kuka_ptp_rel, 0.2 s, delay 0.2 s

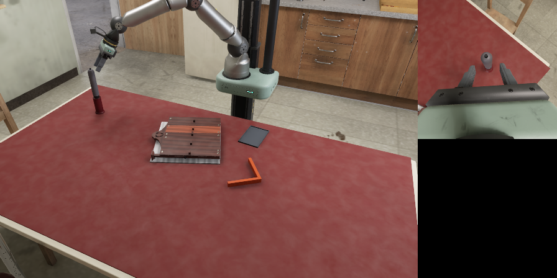R joints 36 39 -15 72 17 35 -12, 575 -524 1004, 42 -40 -81, -69 -72 0, 56. Torso joints 452. Base. Camera 1690 539 1616, -75 -32 -58, -40 92 0

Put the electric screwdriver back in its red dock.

END
